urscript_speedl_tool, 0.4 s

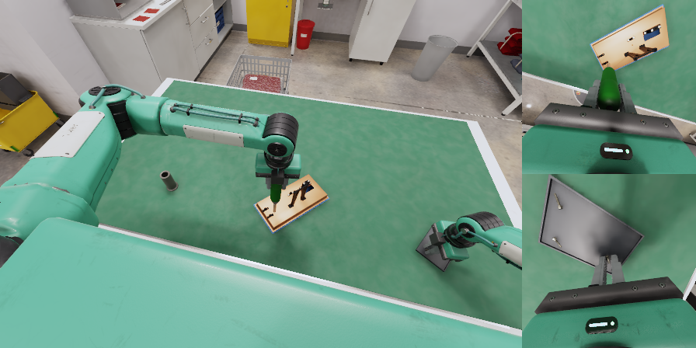R 578 758 212, 0 100 0, -14 0 -99, 10. L 44 532 334, 2 100 4, 100 -2 -6, 33. Base. Camera 773, 0 82 57, 100 0 0

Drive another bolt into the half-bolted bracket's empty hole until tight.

speedl(in_tool([-0.012, 0.001, -0.001, 0.00, 0.00, 0.00]), a=5) # right
rq_move(232) # right
speedl(in_tool([0.000, 0.000, 0.000, 0.00, 0.00, 0.00]), a=5) # left
rq_move(201) # left
set_base([0.000, 0.000, 0.000])
